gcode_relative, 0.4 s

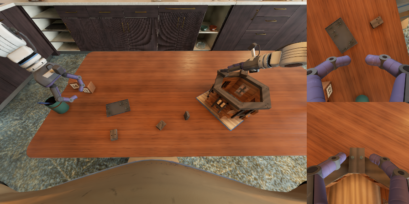R 579 -416 206, 62 35 -70, 50 -86 1, 43, tips 0 -30 146, 0 29 147. L 373 318 227, -4 -35 -93, -97 23 -4, 23, tips 0 20 130, 0 -19 131. Base. Head 0 55. Camera 96 0 573, 57 0 -82, 0 -100 0

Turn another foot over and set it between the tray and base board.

T1 G91 G1 X0.7 Y-8.7 Z17.6 A0.0 B0.0 C0.0 S42.8
T2 G91 G1 X-43.5 Y-44.5 Z-59.9 A4.4 B-1.3 C-22.5 S37.1
T2 M100 (thumb) 0.0 5.2 0.0
T2 M100 (index) 0.0 -6.0 0.1
